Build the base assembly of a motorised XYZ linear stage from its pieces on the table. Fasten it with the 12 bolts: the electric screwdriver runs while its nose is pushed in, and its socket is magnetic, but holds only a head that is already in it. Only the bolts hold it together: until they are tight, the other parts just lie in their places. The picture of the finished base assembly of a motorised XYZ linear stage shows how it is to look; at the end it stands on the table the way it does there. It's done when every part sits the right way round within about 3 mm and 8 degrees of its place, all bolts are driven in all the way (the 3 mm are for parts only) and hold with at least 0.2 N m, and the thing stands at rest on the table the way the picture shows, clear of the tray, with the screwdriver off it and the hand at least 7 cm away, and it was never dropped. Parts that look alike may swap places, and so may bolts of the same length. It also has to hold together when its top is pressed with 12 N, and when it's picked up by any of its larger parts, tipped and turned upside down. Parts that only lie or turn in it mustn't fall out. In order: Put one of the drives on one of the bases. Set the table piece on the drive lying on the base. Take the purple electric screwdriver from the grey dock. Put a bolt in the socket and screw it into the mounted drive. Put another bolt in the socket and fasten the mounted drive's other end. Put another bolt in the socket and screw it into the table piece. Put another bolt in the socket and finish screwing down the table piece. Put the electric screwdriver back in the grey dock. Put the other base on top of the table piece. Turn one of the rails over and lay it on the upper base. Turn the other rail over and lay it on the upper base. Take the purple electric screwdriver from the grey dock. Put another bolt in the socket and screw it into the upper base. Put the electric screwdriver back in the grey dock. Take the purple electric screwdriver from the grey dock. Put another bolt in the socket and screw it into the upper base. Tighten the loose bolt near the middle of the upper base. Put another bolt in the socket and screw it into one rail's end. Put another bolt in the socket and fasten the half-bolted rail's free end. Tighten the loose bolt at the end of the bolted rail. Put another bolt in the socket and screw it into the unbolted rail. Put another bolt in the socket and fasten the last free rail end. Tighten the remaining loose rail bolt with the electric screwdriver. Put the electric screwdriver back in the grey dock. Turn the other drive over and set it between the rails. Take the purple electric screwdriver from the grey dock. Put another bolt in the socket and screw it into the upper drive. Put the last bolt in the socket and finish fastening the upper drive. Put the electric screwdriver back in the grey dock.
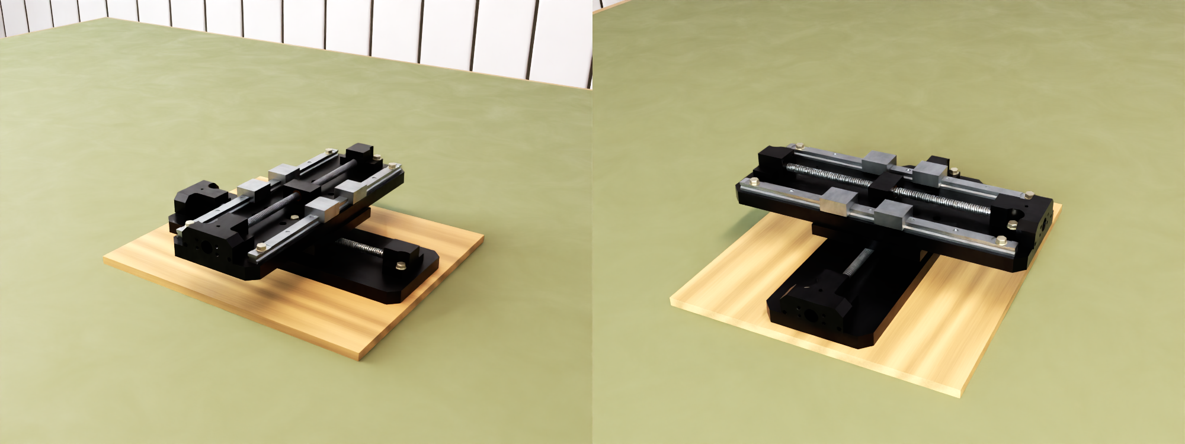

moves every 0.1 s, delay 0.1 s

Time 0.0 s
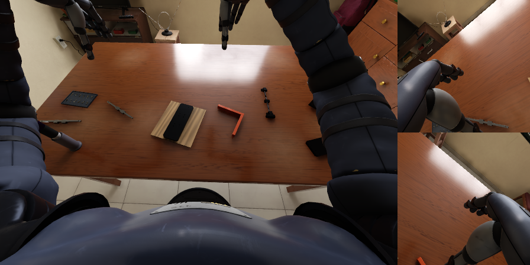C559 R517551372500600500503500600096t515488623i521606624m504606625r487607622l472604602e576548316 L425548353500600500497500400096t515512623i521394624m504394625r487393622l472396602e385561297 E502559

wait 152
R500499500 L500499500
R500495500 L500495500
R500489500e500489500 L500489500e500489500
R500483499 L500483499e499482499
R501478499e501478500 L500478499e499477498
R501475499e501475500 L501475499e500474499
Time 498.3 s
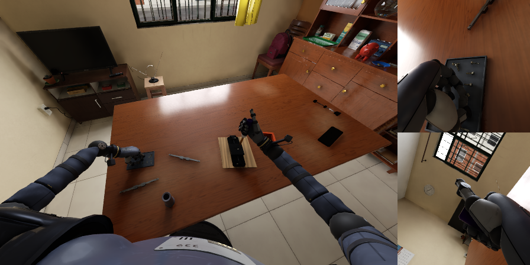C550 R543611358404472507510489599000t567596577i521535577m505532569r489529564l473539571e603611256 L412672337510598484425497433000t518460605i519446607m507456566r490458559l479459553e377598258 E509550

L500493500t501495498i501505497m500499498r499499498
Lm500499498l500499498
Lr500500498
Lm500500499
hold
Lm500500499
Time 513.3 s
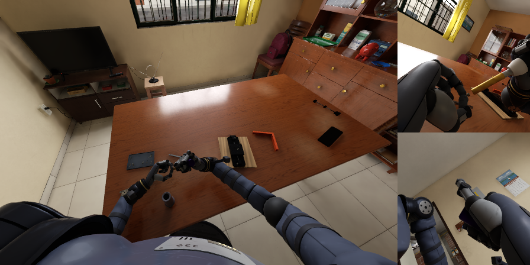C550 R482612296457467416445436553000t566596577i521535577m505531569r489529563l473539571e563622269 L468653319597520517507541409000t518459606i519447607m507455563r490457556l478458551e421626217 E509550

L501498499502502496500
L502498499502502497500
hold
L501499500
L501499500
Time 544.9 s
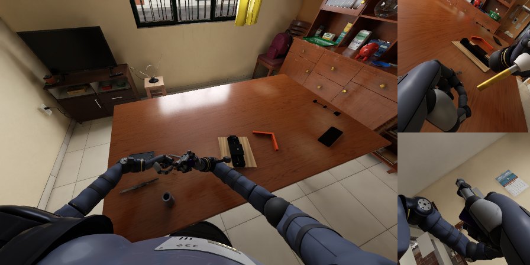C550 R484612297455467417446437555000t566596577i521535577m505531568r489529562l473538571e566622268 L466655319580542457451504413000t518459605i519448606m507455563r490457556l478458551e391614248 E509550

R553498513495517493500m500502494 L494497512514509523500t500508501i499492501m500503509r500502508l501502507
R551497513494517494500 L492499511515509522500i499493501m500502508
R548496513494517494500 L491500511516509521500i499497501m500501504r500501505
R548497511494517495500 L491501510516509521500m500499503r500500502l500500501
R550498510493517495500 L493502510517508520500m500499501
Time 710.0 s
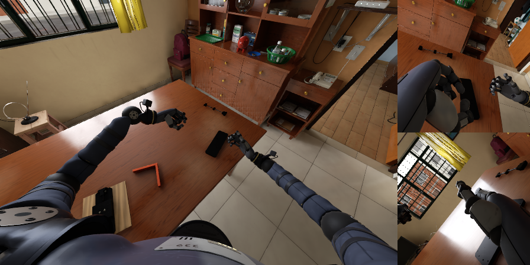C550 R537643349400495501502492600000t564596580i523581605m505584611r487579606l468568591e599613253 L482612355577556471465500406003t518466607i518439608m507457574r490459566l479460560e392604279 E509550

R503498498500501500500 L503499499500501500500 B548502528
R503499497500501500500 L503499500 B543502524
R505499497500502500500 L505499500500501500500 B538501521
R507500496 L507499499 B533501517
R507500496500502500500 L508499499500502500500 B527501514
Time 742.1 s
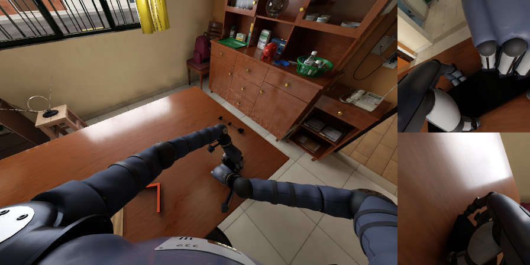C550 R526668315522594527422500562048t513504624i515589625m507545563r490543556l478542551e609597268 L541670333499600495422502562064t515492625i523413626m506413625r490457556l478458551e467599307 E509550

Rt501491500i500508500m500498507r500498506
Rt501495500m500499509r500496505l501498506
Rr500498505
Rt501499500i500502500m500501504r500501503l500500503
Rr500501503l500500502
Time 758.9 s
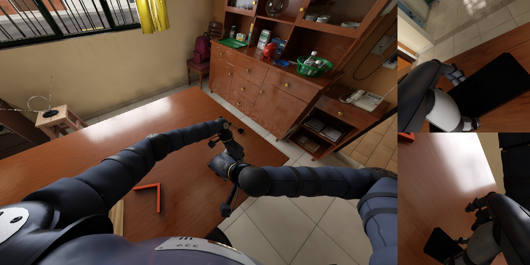C550 R520628307521594527422500563062t515495624i515600625m507544574r490540566l478539559e610585278 L541660333499600495422502562064t515493625i524413626m506413625r490457556l478458551e461594312 E509550

Lm499523495
hold
hold
Li498519498
hold
hold
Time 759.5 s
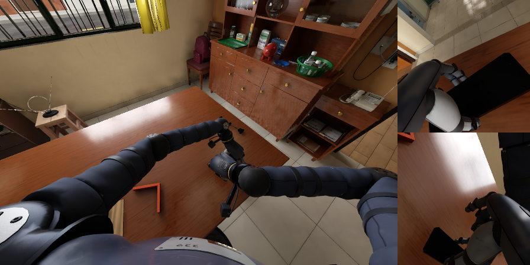C550 R520628307521594527422500563062t515495624i515600625m507544574r490540566l478539559e610585278 L541660333499600495422502562064t515493625i524413626m506413625r490457556l478458551e461594312 E509550

hold
hold
hold
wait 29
L494489502500499500500
L484473506500496500500e473491512
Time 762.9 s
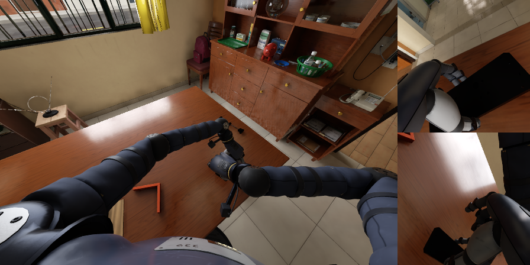C550 R520628307521594527422500563062t515495624i515600625m507544574r490540566l478539559e610585278 L541660333499600494422502562064t515493625i524413626m506413625r490457556l478458551e461594312 E509550

R509502507501502502500 L473465513500494500500
R523506519501506505500 L466467517499493500500
R534509526501508507500 L462474518499491500500
R539510528502509508500e528487468 L460482518500490500500e456493503
R539510528503509508500 L457491519500490500500
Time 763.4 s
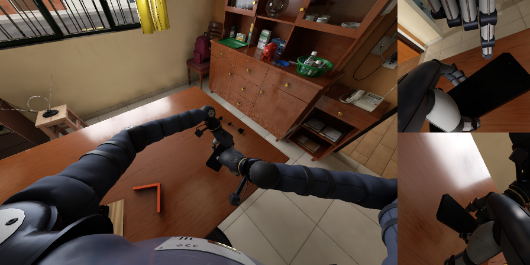C550 R530631315517595527428493569062t515495624i515600625m507544574r490540566l478539559e618582270 L524645341499600494414503551064t515493625i524413626m506413625r490457556l478458551e442589317 E509550

R538510527503510509500 L455497520500490500500
R539511524503511509500 L454501520499490500500
R541513520504512510500 L455503520500490500500e466497493
R543514516505513511500 L459505518500490500500
R545516512506514511500 L464506515500491500500
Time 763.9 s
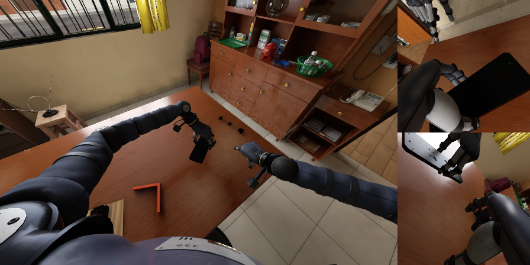C550 R551637328506595530446478581062t515495624i515600625m507544574r490540566l478539559e628578254 L501644351501600494406503534064t515493625i524413626m506413625r490457556l478458551e422588315 E509550

R544517506508516512500 L473506512500494500500m500522495
R543518498509518513500 L483503509500496500500
R538518489509517512500 L492501504
R530517483509515510500e500508466 L497499501500499501500
R520513484508512508500
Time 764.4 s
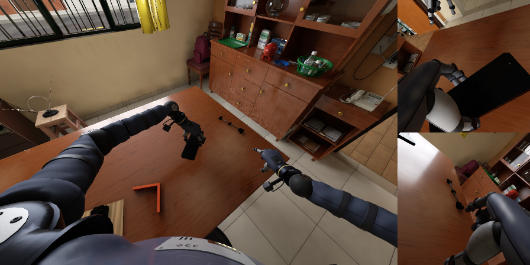C550 R573646328496590543478457588062t515495624i515599625m507544574r490540566l478539559e631581234 L490647356502600494403503526064t515493625i524413626m506413625r490457556l478458551e414588312 E509550

R512508489505508505500
R506504494503505502500
R502501498501502501500
R500500499
hold
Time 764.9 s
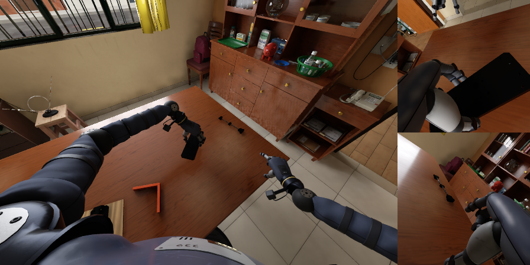C550 R578649324495587549490450586062t515495624i515599625m507544574r490540566l478539559e631583226 L490647356501600494403502526064t515493625i524413626m506413625r490457556l478458551e414588312 E509550

hold
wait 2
B499500502
R497500502500499500500 L496499499500499500500 B493500510
R491500506500498500500 L488499499500497500500 B484500524
R482498510501495500500 L476498496501495499500 B474499544
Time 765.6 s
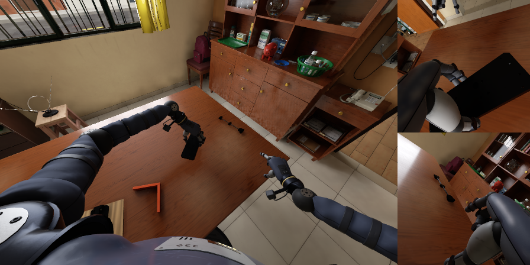C550 R577649324494587549490451586062t515495624i515599625m507544574r490540566l478539559e631583225 L489647356501600494403502525064t515493625i524413626m506413625r490457556l478458551e413588311 E509550

R471497515501493500500 L464496494501493499500e469494486 B465497564
R466497518500492499500 L458497494500492500500 B457496577
R470498516500493499500 L463499494500493500500 B452495582
R481499510500496500500 L477499494500496500500 B449494584
R491499505501497501500e498503511 L489497496500498500500 B449494584
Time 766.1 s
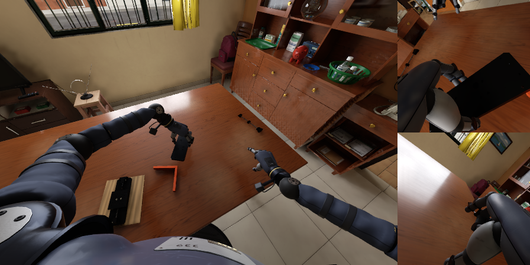C550 R565650333489587548479451585062t515495624i515599625m507544574r490540566l478539559e628591235 L474648354502600494401503514064t515493625i524413626m506413625r490457556l478458551e400586304 E509550

R499499501501499500500 B450494578
R506500497500501500500 L506498501 B453495571
R511500494500502500500 L514498503500502500500 B459495560
R518501491500504500500 L522499503500504500500 B468496547
R523501489500505501500 L527499504500505501500e521500513 B477497531
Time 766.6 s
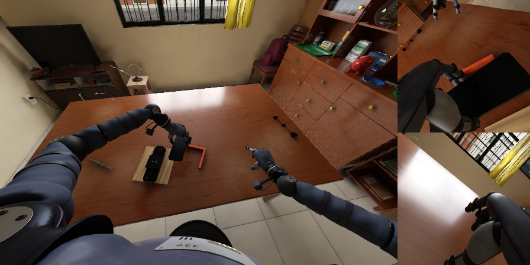C550 R564649334489587548479450584062t515495624i515599625m507544574r490540566l478539559e628590237 L473647354503600494401503513064t515493625i524413626m506413625r490457556l478458551e400586304 E509550

R528502485500506501500 L534500505500507501500 B487497514
R529502483500507500500 L536500505500507500500
R524502485499506500500 L532500503500506500500
R515500490500504500500 L520499502500504500500
R506499495500502500500 L507498501
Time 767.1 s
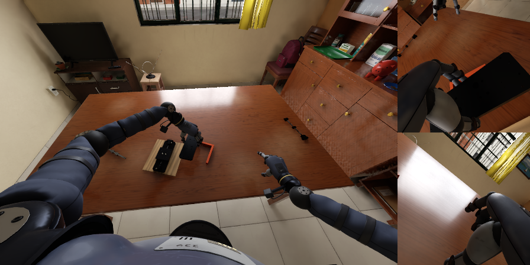C550 R576650326493587549488450586062t515495624i515599625m507544574r490540566l478539559e630584227 L488647356502600494403503524064t516493625i524413626m506413625r490457556l478458551e412588311 E509550

L500498499
hold
hold
R501501500 L501499500
R501500499
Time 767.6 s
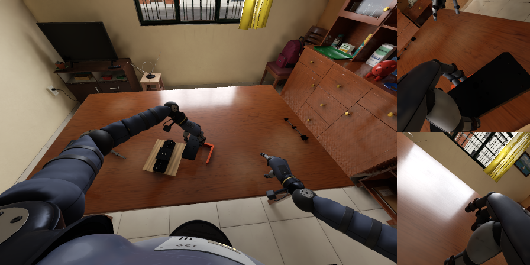C550 R578649325494587549490450586062t515495624i515599625m507544574r490540566l478539559e631583226 L490647356502600494403503525064t516493625i524413626m506413625r490457556l478458551e414588312 E509550

hold
B500500500
R499500500
hold
R500500500
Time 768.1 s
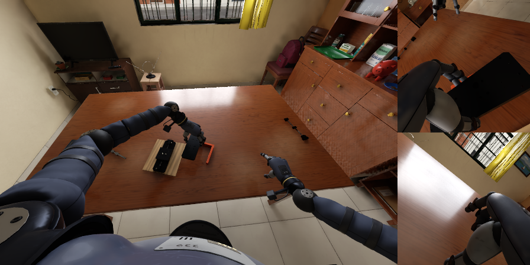C550 R578649324494587549490450586062t515495624i515599625m507544574r490540566l478539559e631583226 L491647356502600494403503525064t516493625i524413626m506413625r490457556l478458551e414588312 E509550

hold
hold
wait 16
Lt502460491
hold
L496499499500496500500
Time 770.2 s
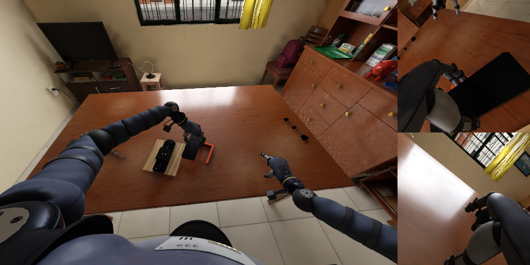C550 R578650324494587549490450586062t515495624i515599625m507544574r490540566l478539559e631583226 L490647356502600494403503525064t515493624i524413626m506413625r490457556l478458551e414588312 E509550

L486500498501485500500
L476500497501476500500
L472500496501472500500i498519499
L473500495502472500500
L474500495502472501500
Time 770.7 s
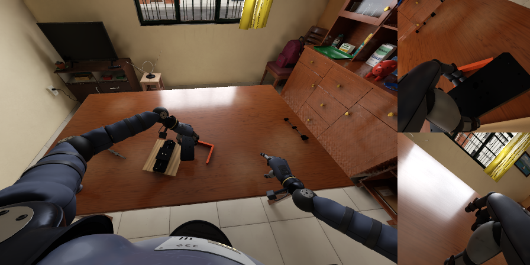C550 R578649325494587549490450586062t515495624i515599625m507544574r490540566l478539559e631583226 L481648355503600496401502490064t515493624i523413626m506413625r490457556l478458551e401588304 E509550

L474499495501472501500
L474499496501473500500
L474500497501473500500
L474500497500472501500
L475500497500472501500
